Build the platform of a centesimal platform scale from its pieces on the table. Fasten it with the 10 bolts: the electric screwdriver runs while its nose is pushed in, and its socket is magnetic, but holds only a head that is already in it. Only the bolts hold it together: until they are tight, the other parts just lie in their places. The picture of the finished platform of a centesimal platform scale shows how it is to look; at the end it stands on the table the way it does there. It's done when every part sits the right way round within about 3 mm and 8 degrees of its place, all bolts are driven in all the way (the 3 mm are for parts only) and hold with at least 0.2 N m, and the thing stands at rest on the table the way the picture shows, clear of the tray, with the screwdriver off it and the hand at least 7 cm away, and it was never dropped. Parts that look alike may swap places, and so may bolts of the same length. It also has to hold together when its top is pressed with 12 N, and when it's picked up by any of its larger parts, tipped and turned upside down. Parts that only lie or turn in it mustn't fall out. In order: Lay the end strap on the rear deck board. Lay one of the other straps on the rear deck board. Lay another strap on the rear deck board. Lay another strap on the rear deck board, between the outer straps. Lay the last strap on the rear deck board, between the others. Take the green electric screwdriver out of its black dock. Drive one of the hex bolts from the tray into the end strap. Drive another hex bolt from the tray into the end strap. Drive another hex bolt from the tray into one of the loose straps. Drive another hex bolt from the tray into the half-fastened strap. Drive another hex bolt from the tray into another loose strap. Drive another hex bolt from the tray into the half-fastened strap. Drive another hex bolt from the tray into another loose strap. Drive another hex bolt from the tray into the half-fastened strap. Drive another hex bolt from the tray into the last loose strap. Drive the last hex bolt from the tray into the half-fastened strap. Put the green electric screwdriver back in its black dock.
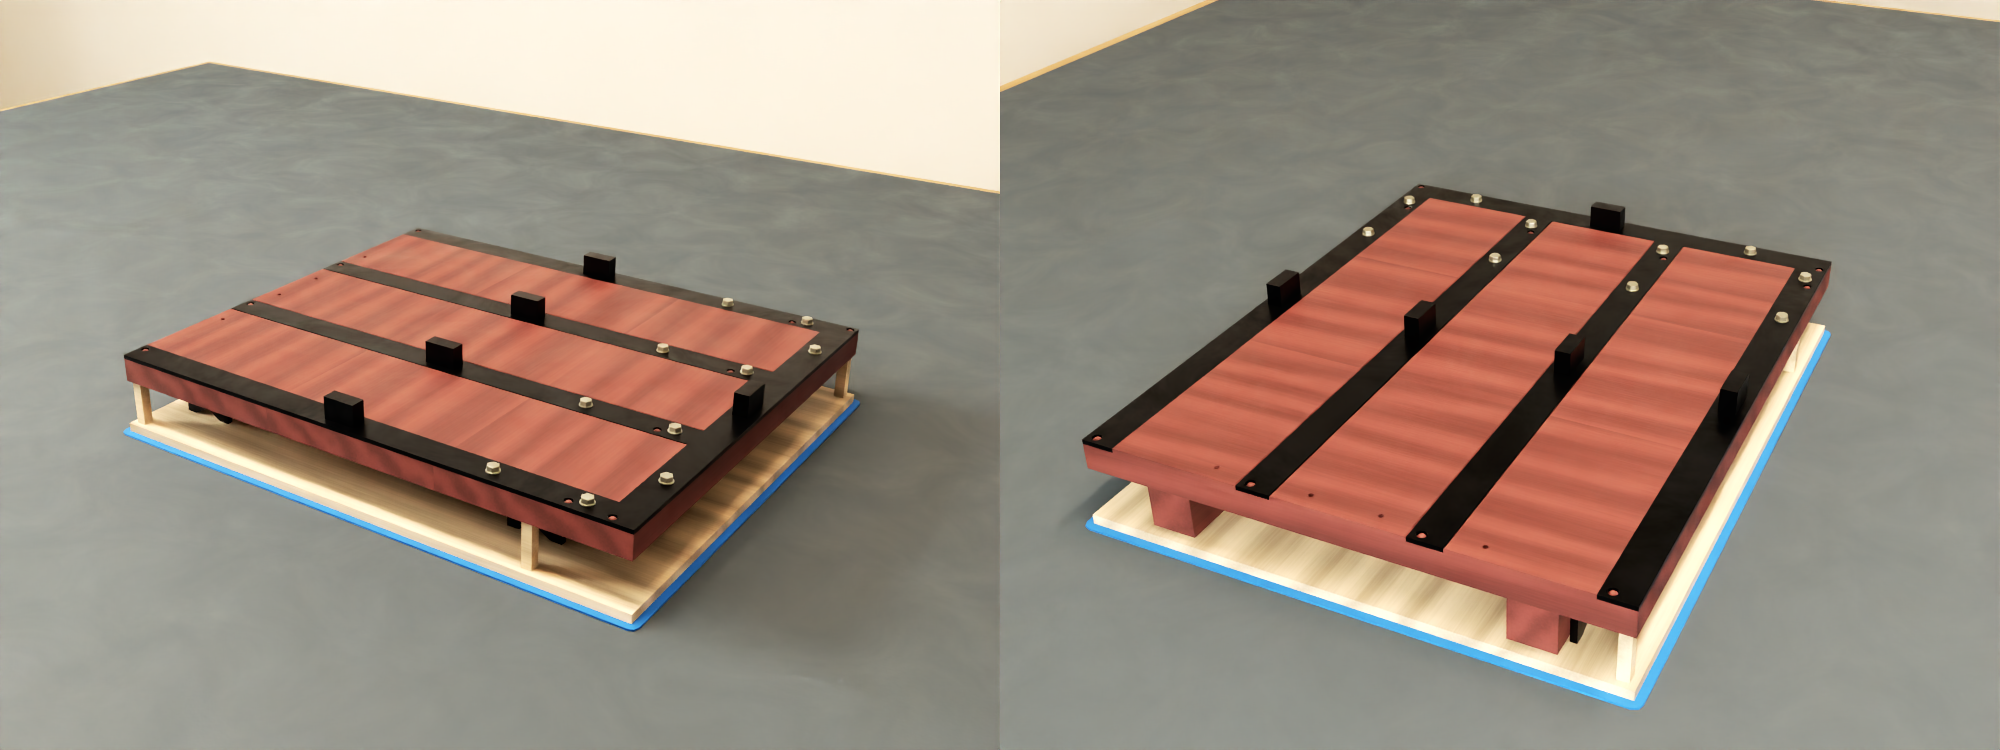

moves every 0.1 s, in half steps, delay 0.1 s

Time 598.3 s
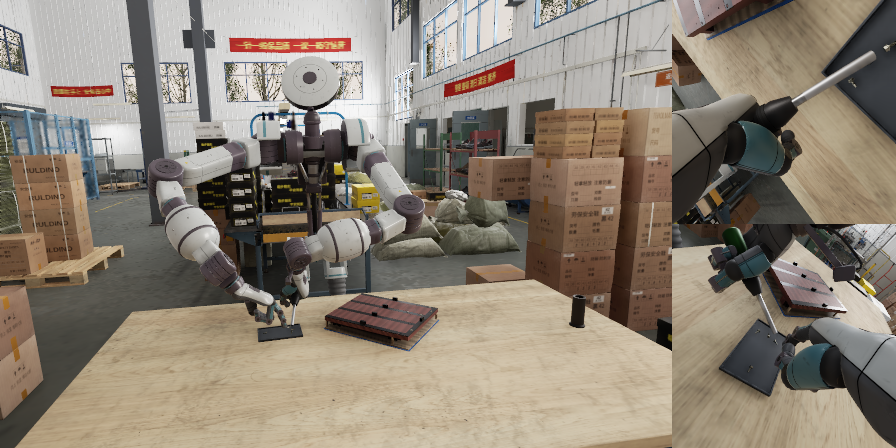C511 R432647567499600500598501519000t544595617i540636650m508550580e345528623 L441643623425553539434438458000t548424628i530449581m508450581e562569635

R496504507500508500500 L495504495496488518500
R499502502
Lm499494493
Li501493491
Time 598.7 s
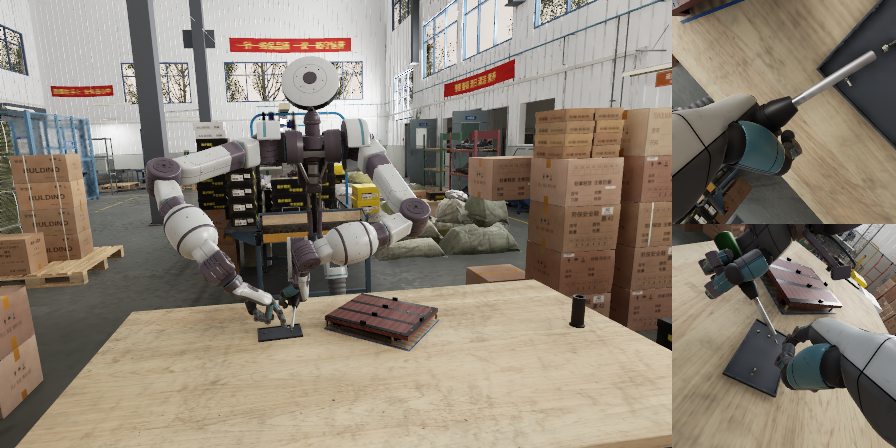C511 R431648568499600500599501514000t544595617i540636650m508550580e342527625 L440643622417546533444430455000t548424628i530449581m508450580e568573641

hold
hold
hold
Li500493491
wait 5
Li501493491
Lm501495493
hold
hold
Li502493491
hold
hold
